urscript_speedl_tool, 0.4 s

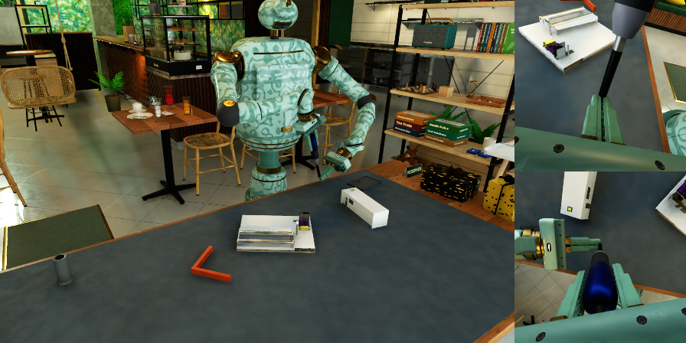R 221 472 1385, 25 96 15, -63 28 -72, 35. L 273 623 1414, -71 55 -44, -52 0 85, 1. Base. Camera 1505, 0 39 92, 100 0 0

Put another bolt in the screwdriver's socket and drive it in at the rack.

speedl(in_tool([0.001, 0.000, 0.001, -0.01, -0.01, -0.02]), a=5) # right
rq_move(199) # right
speedl(in_tool([0.000, 0.000, 0.000, 0.00, 0.00, 0.00]), a=5) # left
rq_move(255) # left
set_base([0.000, 0.000, 0.000])
